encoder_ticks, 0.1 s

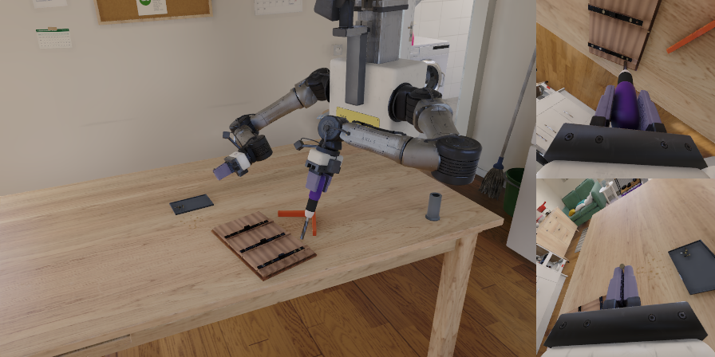R joints 53 37 -70 117 -7 -83 95, 587 -160 171, 94 -12 -33, -21 -94 -28, 2. L joints 84 51 -83 129 69 -89 -12, 458 194 214, 36 -2 -93, -93 -3 -36, 34. Torso joints 434. Base. Camera 1193 998 763, -52 -74 -43, -81 59 -4
2649,2475,1257,3378,1969,1107,3127,2,3009,2634,1106,3520,2836,1038,1917,34,434,0,0,2048

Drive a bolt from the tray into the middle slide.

2651,2485,1216,3394,1900,1132,3086,9,3010,2634,1107,3521,2836,1037,1917,1,434,0,0,2048
